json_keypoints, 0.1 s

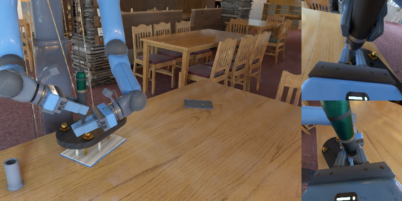R 528 -107 216, 11 87 -48, 99 -14 -4, 30. L 524 -127 139, -12 -95 -29, -99 11 3, 19. Base. Camera 1291 -403 573, -74 55 -38, 58 81 3
{"right": {"points": [515.6, -211.4, 272.9, 503.5, -103.2, 216.7, 552.9, -110.2, 214.8]}, "left": {"points": [537.8, -13.2, 174.4, 504.6, -124.9, 140.0, 543.1, -129.3, 138.8]}, "base": [0.0, 0.0, 0.000]}

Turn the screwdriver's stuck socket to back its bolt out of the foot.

{"right": {"points": [515.6, -211.7, 273.5, 518.4, -106.0, 215.9, 538.2, -108.8, 215.2]}, "left": {"points": [545.5, -14.4, 175.0, 502.7, -122.9, 140.7, 540.6, -130.6, 139.4]}, "base": [0.1, -0.1, 0.000]}
